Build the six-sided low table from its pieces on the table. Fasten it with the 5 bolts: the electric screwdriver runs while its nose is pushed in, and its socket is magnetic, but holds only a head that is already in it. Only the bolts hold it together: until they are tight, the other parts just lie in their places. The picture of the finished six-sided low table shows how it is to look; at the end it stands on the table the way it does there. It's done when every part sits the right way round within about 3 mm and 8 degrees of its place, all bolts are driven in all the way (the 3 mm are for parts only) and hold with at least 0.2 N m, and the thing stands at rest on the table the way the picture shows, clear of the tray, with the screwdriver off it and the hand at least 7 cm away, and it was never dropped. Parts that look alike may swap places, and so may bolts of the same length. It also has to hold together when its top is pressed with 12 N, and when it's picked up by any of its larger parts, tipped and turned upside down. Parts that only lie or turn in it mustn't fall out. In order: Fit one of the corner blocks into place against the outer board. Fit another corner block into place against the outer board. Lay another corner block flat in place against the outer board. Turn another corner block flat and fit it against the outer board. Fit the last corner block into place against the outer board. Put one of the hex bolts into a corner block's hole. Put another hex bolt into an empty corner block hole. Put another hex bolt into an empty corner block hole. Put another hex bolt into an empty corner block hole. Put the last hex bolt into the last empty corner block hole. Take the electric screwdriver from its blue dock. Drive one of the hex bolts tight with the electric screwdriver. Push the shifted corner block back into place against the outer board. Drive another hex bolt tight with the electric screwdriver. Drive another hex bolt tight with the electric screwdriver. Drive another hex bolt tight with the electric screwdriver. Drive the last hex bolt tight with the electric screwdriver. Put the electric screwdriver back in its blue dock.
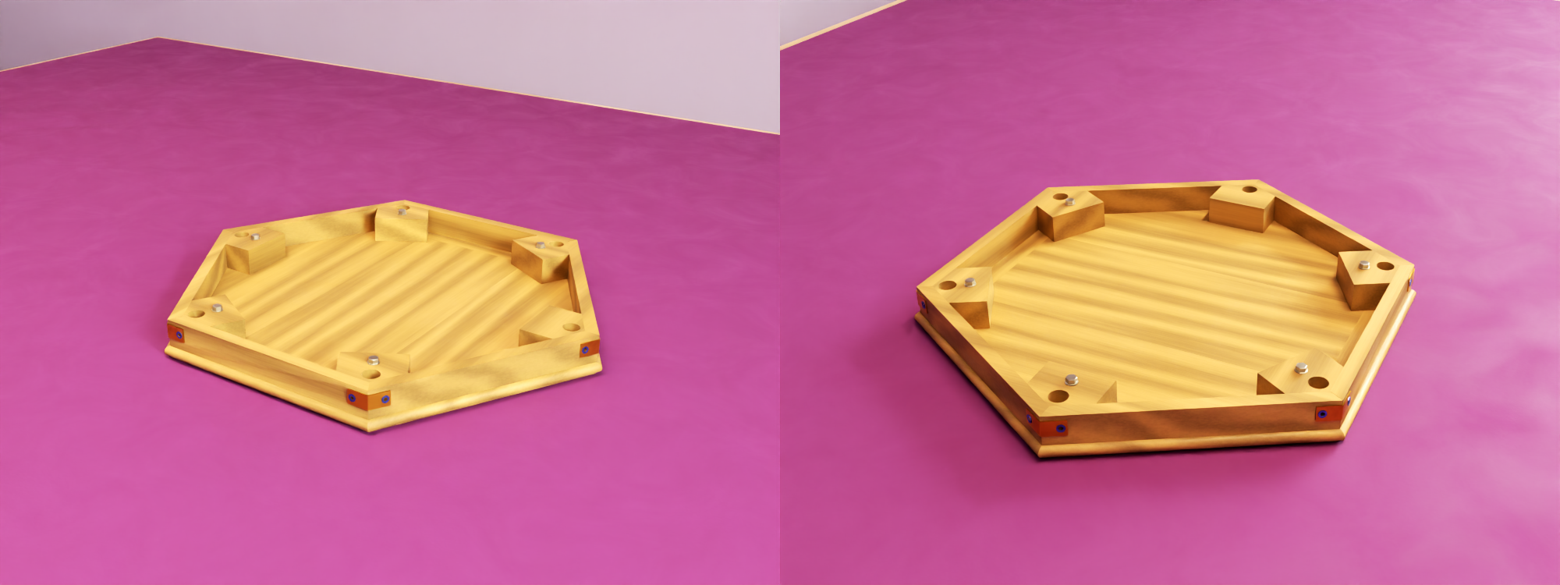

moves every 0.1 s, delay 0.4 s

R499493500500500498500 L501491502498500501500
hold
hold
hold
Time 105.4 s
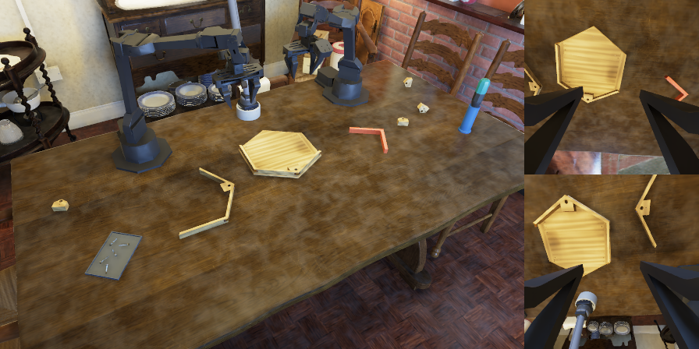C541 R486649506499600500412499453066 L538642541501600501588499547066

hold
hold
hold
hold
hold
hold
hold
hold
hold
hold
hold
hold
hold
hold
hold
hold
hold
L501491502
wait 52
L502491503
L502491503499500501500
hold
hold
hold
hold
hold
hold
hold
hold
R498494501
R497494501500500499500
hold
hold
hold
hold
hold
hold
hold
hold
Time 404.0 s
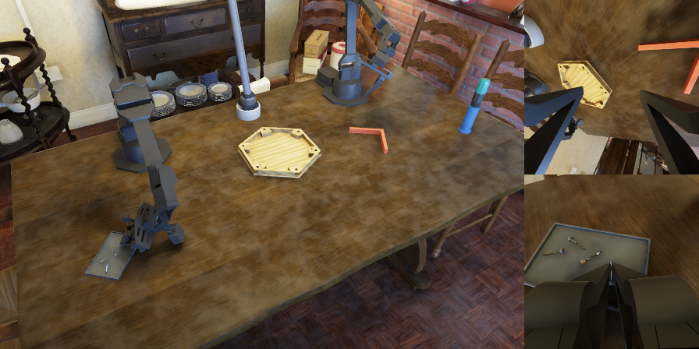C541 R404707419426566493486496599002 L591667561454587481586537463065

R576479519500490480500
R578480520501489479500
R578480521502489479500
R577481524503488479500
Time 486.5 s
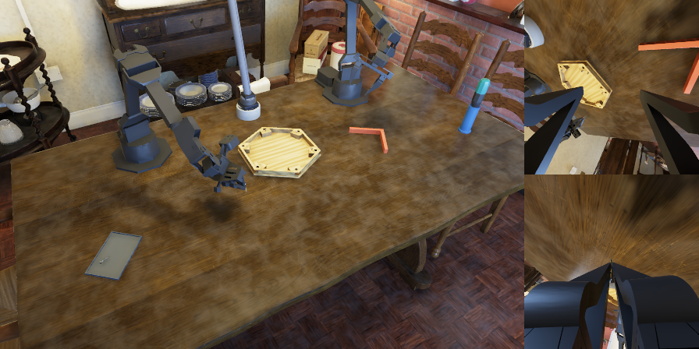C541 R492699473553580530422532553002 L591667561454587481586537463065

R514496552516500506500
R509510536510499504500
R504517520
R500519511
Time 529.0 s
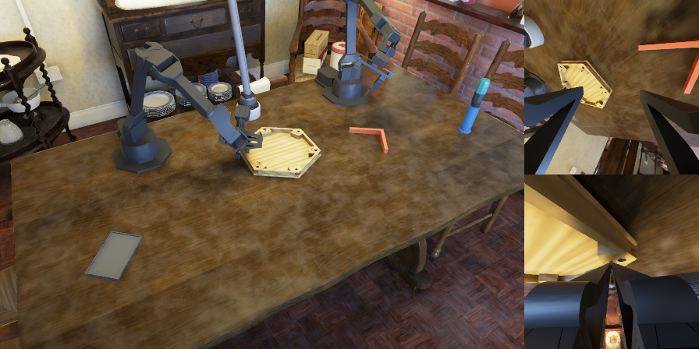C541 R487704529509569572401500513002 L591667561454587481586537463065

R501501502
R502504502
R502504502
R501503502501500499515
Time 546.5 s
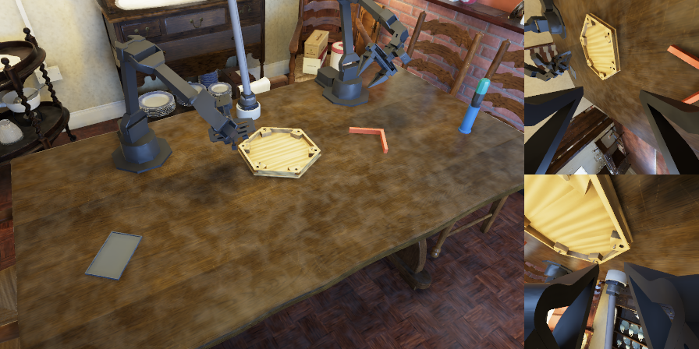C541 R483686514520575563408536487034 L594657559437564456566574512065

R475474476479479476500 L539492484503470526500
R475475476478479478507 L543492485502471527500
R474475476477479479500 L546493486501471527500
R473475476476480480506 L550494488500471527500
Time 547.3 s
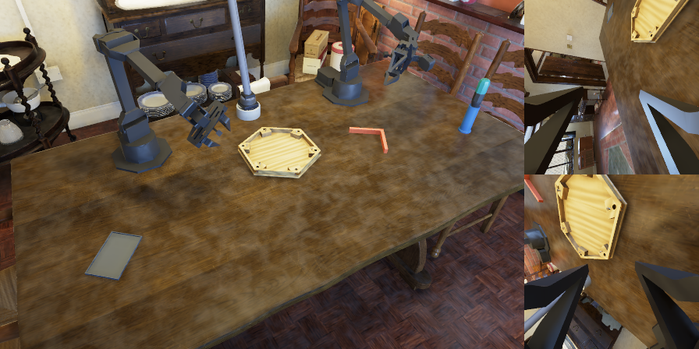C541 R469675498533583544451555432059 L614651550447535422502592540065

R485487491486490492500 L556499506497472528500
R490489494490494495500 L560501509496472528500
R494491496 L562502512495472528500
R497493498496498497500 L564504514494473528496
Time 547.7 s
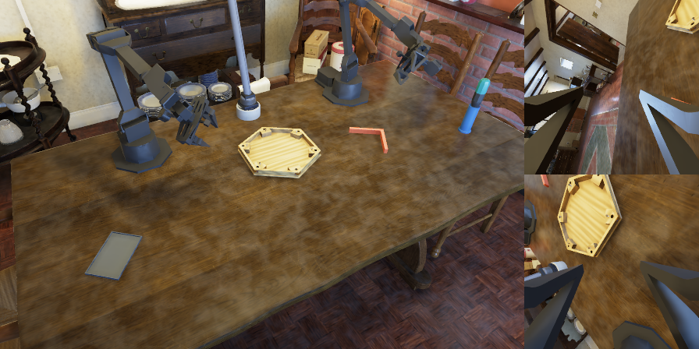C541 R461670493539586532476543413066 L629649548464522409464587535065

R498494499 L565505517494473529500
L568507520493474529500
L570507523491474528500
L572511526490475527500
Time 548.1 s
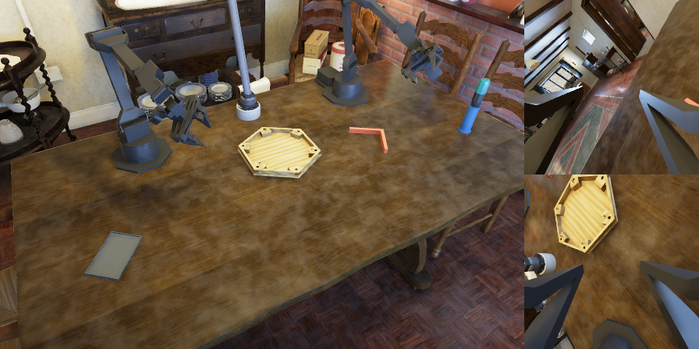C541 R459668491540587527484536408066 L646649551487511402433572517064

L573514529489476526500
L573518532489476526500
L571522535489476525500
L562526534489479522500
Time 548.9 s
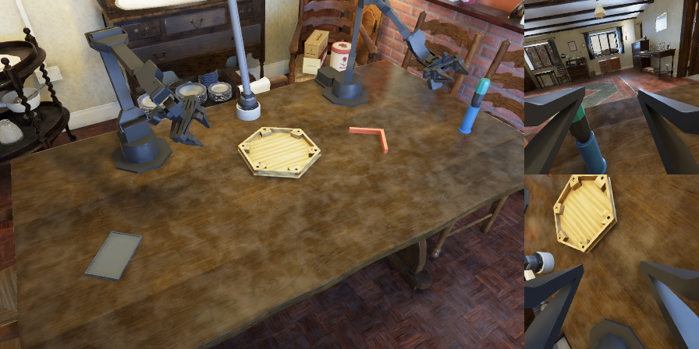C541 R458668490540587527485536408066 L687659565534501406408519466061

L505508504
hold
hold
hold
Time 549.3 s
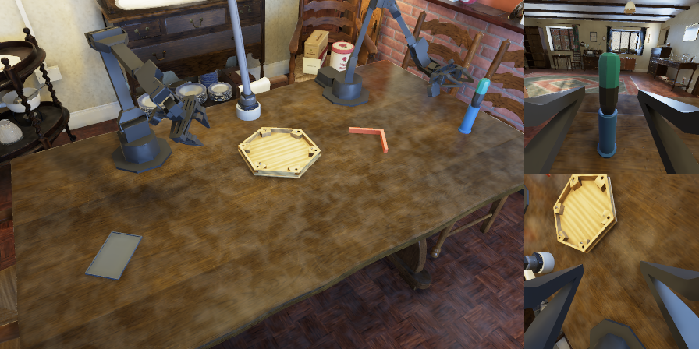C541 R458668490540587527485536408066 L696669572546501411411503454061

hold
hold
hold
hold
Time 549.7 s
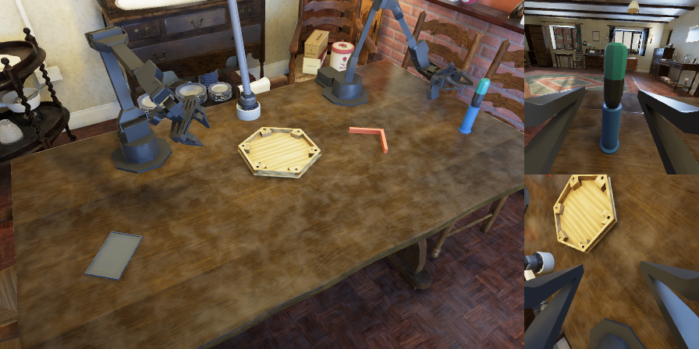C541 R458669490540587527485536408066 L697671572547501412412503453061

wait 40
L501494499499498498500
L502489494498496497500
L503486488498492496500
L504485483498489496500
L506488479498487497500
L510491476498488498500
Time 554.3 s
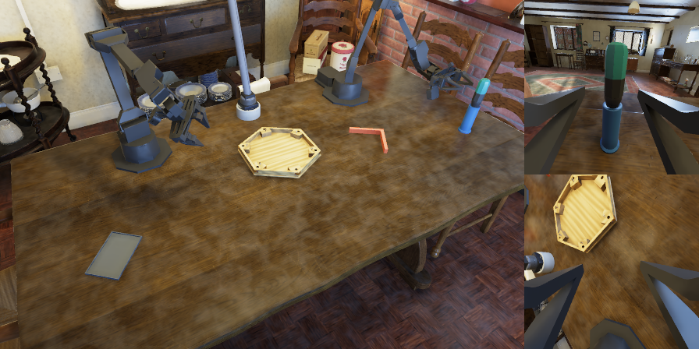C541 R458669491540587527485536408066 L698670572549500413413503451061

L512493475499490499500
L514494475
L515496478
L514496482
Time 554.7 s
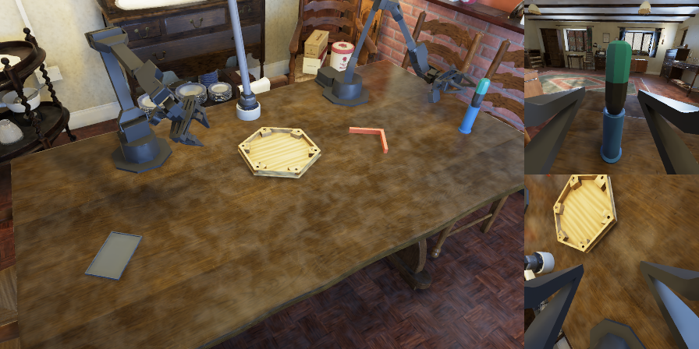C541 R458669491540587527485536408066 L700670567558499419419503442061

L511495487
L508495491499500498460
L505494495499500498460
L503494497499500498462
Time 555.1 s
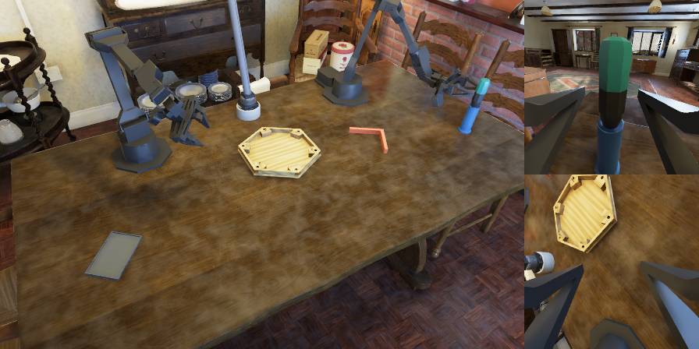C541 R458669491540587527485536408066 L703670560563499422422503437061

hold
hold
hold
hold
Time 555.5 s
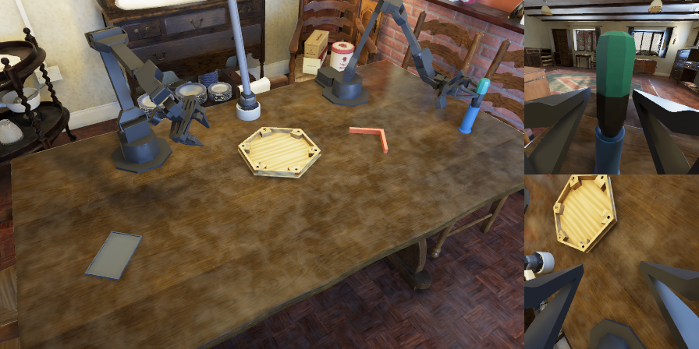C541 R458669491540587527485536408066 L705671559563499422422503437035

hold
hold
hold
hold
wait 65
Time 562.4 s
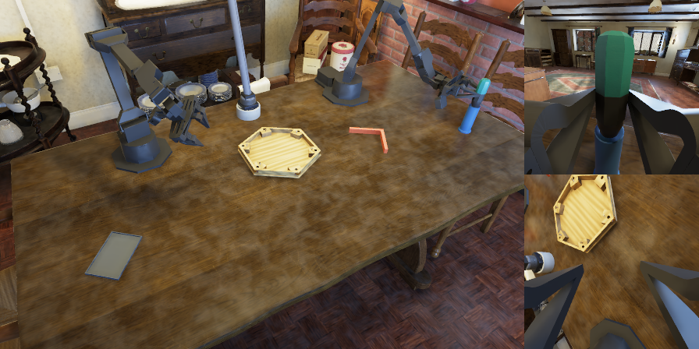C541 R458669491540587527485536408066 L705671558562499422422503438033

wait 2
R504496502499499497500 L501484499498500497500
R509501506501496495500 L500468499497500495500
R516505512502491491500 L500456499497500494500
R522509519503486487500 L500447500
R528512524502483482500 L500434499
R533512528502480477500 L500425500
R536513531500480474500 L500419500
R537514531499481472500 L499413500
R535516530497484471500 L498411502
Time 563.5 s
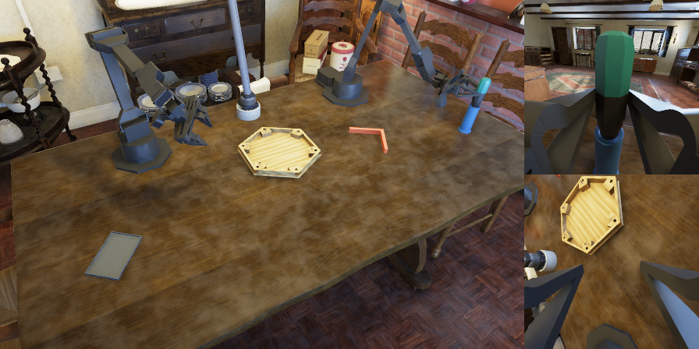C541 R463670495546582534501538407066 L705666558562500422422503438033

R532518528495487471500 L495411504497499492500
R528520524494490473500 L489419499497501492500
R523521521492493476500 L482431490497503491500
R518522516491496480500 L473453475497507493500
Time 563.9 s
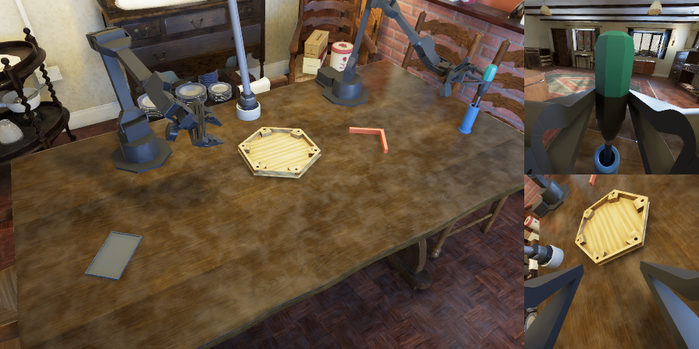C541 R474675504559567545533531411066 L705651558562500422422502438033

R513521512490499484500 L465476460498511495500
R509518508492501489500 L459488453498513497500
R505514505494501492500 L455490453498514498500
R503510503496501496500 L453493456498515498500
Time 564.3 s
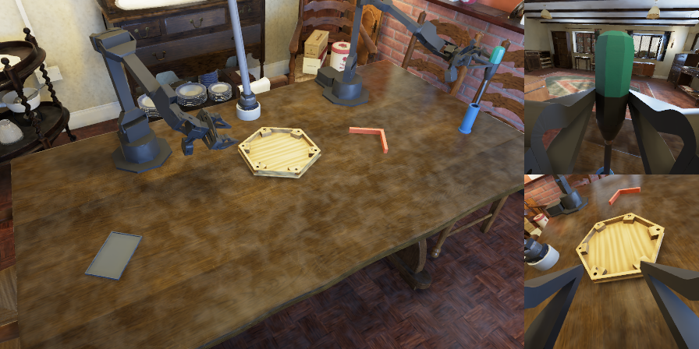C541 R481680510570554547548513413066 L704639557562499421421504438033

L451496459498515499500
L449499461498515499500
L446500462498515499500
L445499464498515499500
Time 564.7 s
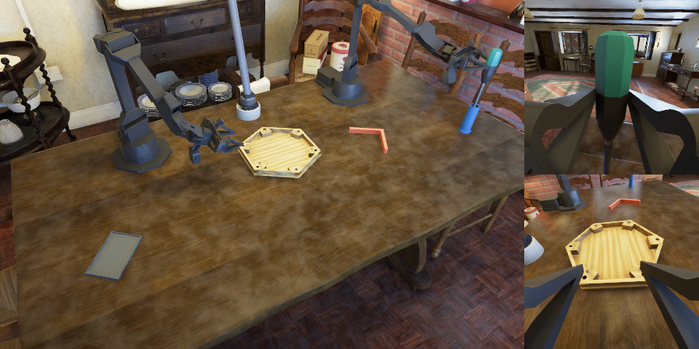C541 R484686512576549542550497413066 L691638542550499413413505450033

L445496467497515499500
L444495469497515500500
L442494470497515500500
L439495470498515500500
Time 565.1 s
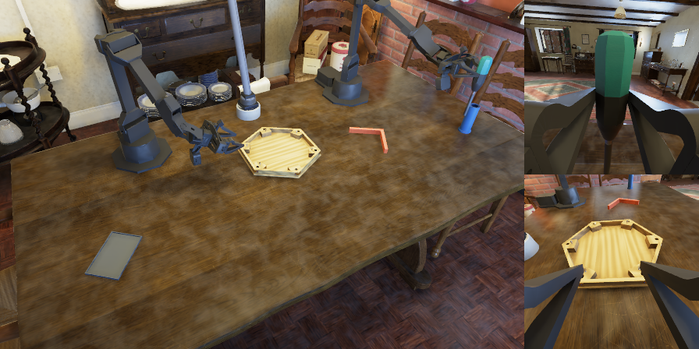C541 R484686512577549541549497413066 L678640532538499407407505462033

L438495471498515500500
L438496474498515499500
L438498478498515499500
L438499481497515500500
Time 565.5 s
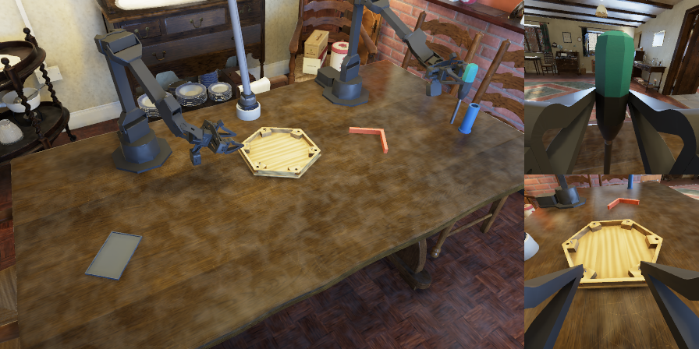C541 R484686512577549541549497413066 L662641522523499403403504477033

L437499484497515500500
L437498486497515501500
L436497488498515500500
L435497490498515500500
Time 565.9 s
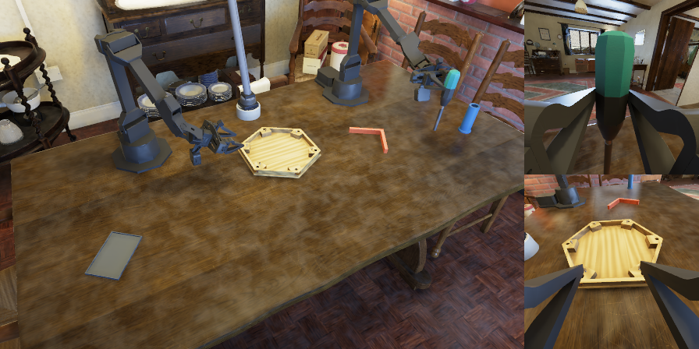C541 R484686512577549541549497413066 L644642514508500400400505492033

L434498492498515500500
L433499495498515500500
L435499497498515501500
L435499499497515501500
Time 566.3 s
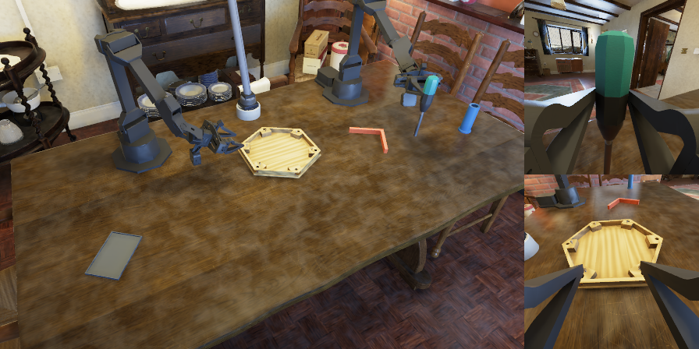C541 R484686512577549541549497413066 L625644510493499400400504507033

L436499502497515501500
L436500504498515501500
L436500506498515501500
L436499507498515501500
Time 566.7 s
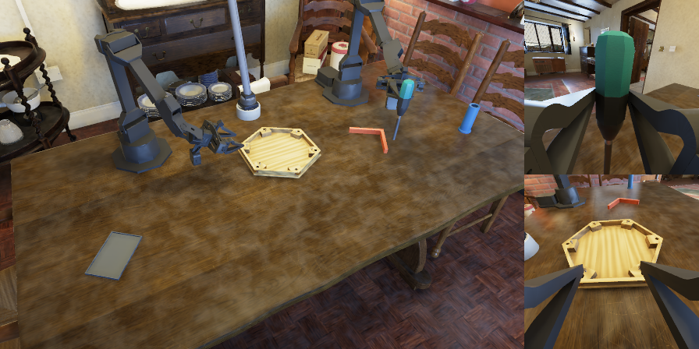C541 R484686512577549541549497413066 L606646508478500402403504522033

L436498509498515501500
L436497511498515501500
L436497513498515501500
L437497516498515501500
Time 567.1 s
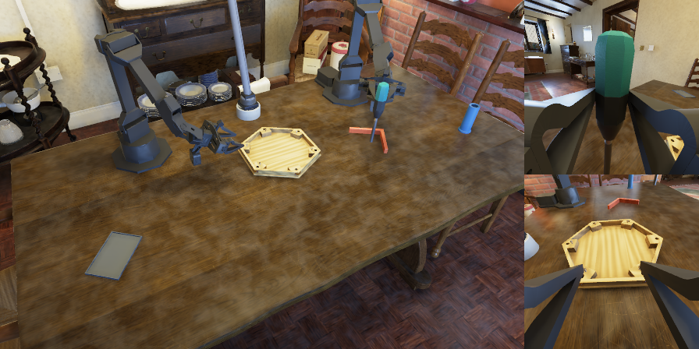C541 R484686512577549541549497413066 L587648509463500407407504537033

L437497520498515502500
L438497523498515502500
L439496525498515502500
L439497527498515502500
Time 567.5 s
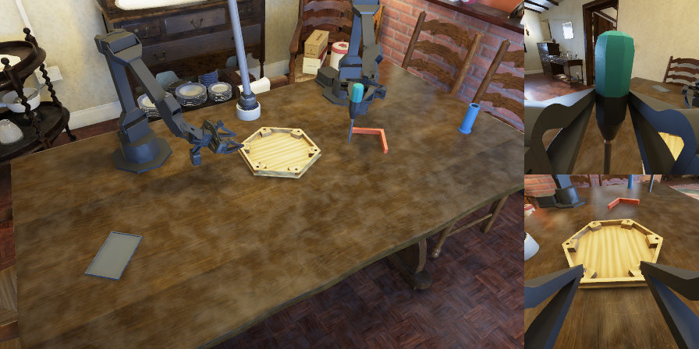C541 R484687512577549541549497413066 L566650512448500415415504552033

L439498528498515502500
L440498531498515502500
L442498532498515502500
L445498536498515502500
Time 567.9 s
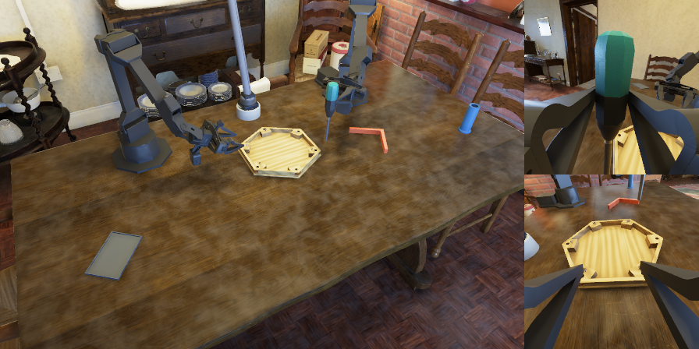C541 R484687512577549541549497413066 L550651518437500422422503563033

L447498539498515502500
L449498541499515502500
L451497543499514502500
L453497544499514502500
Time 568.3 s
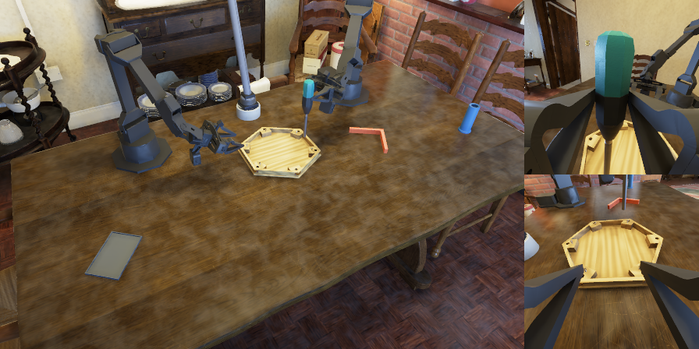C541 R484687512576549541549497413066 L533652527426499433433503574033

L454496546498514502500
L459497544498514502500
L466499539499512502500
L475502529499509502500
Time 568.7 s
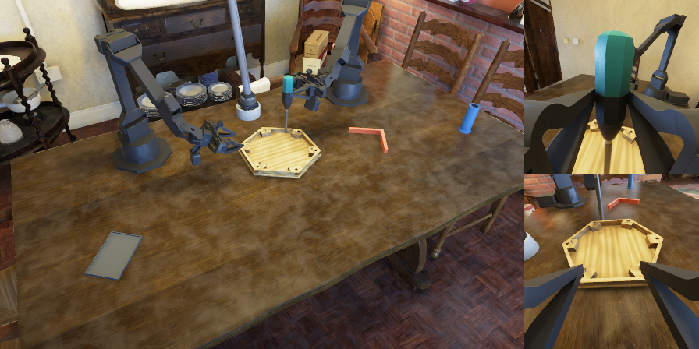C541 R484687512576549541549497413066 L518654539417500445445503583033

L484505519
L491505510499503502500
L496504505
L498501502
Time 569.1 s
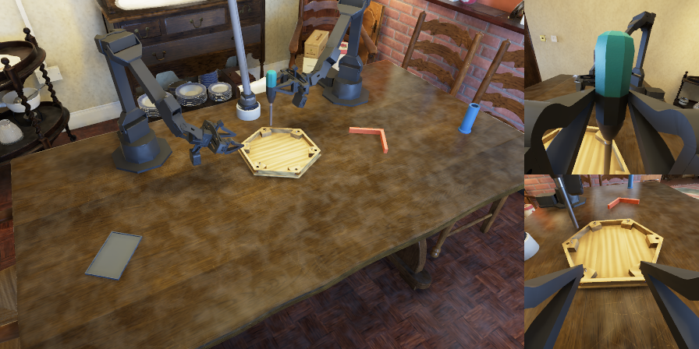C541 R484687512576550541549497413066 L506655551410499456456503590033

hold
hold
hold
hold
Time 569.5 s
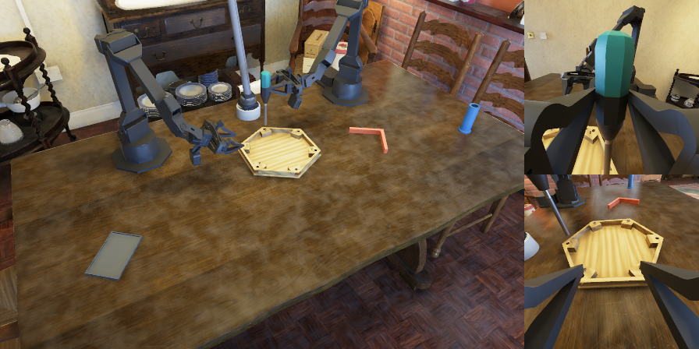C541 R484687512576550541549497413066 L503659554409500459459503591033

hold
hold
hold
hold
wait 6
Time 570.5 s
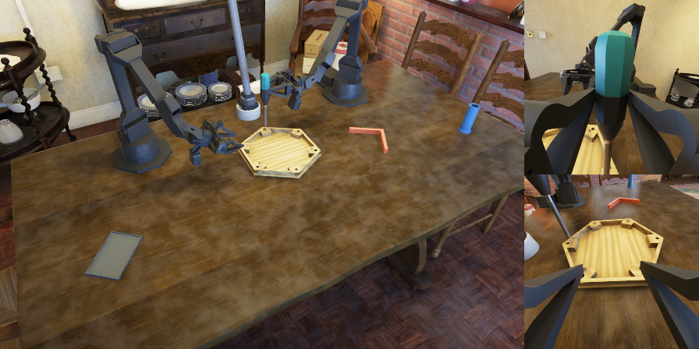C541 R484687512576550541549497413066 L503660554409500459459503591033

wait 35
L500493501
L500495500
L501498500
L501501500
L502501500
L502500499
L502499499
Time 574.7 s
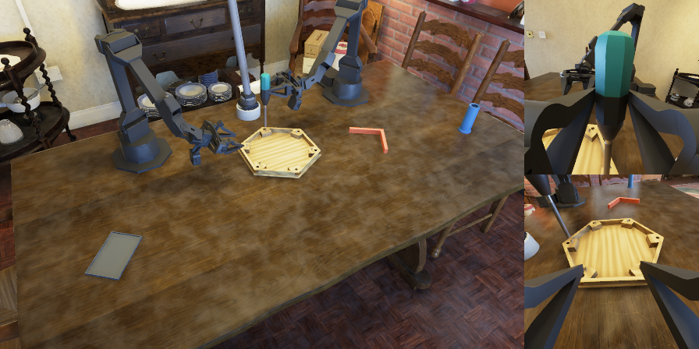C541 R484687513576550541549497413066 L503661555408500460460503592033

L502498499
L502497500
hold
hold
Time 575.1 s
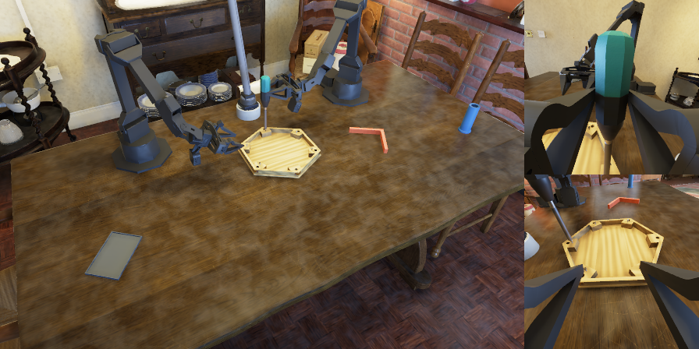C541 R484687513576550541549497413066 L503663555408500460460503592033

hold
hold
hold
hold
